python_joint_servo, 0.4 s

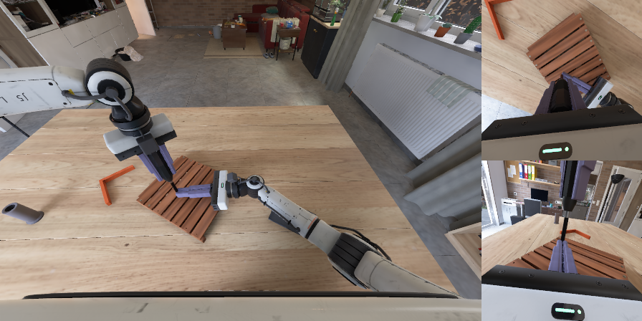R joints 28 4 -53 66 -67 46 -94, 419 207 80, -2 99 -12, 100 2 0, 2. L joints 105 50 -105 112 -83 83 98, 422 219 196, 0 0 -100, 62 -79 0, 29. Torso joints 374. Base. Head 0 50. Camera 147 0 578, 64 0 -77, 0 -100 0
right.servo_j([0.495, 0.078, -0.917, 1.160, -1.176, 0.807, -1.639])
right.gripper.move(0.002)
left.servo_j([1.824, 0.879, -1.827, 1.957, -1.443, 1.456, 1.716])
left.gripper.move(0.029)
torso.move(0.374)
base.move(0.000, 0.000, 0.000)
head.move(-0.001, 0.873)

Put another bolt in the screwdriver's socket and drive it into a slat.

right.servo_j([0.495, 0.077, -0.914, 1.160, -1.172, 0.811, -1.645])
right.gripper.move(0.000)
left.servo_j([1.820, 0.878, -1.824, 1.956, -1.446, 1.458, 1.656])
left.gripper.move(0.000)
